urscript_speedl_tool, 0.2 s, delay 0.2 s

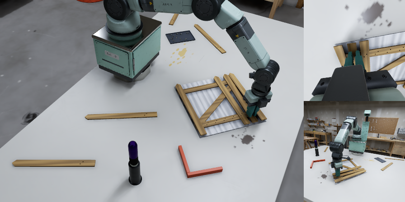R 419 919 816, 0 100 1, -96 0 -29, 11. Camera 958, 0 72 69, 100 0 0

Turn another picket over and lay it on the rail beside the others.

speedl(in_tool([0.000, -0.002, -0.048, 0.00, 0.00, 0.00]), a=5)
rq_move(226)
